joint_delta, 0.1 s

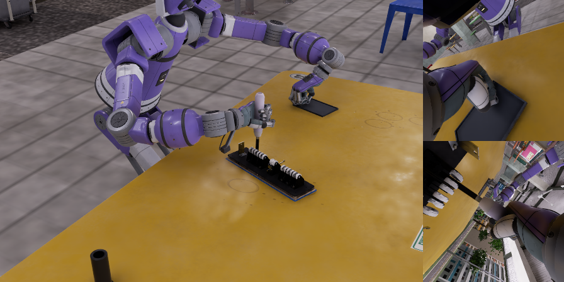R joints 70 52 -30 94 -48 48 21, 614 -161 161, 86 50 -7, -50 86 -5, 0, tips 35 65 102, 20 40 65, 5 39 65, -9 37 58. L joints 103 48 -75 67 114 -101 -115, 494 273 -1, -4 -5 -100, 69 72 -6, 0, tips 18 -41 106, 19 -54 107, 6 -45 63, -10 -43 56. Torso joints 297. Base. Camera 1275 -1522 905, -49 73 -48, 84 54 -3

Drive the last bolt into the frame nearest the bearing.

R493494502494501501486500t500501500i501506493m500508495r499507495 L499498499498497502498500t500496498i501503498m500500500r500500500 B500500500
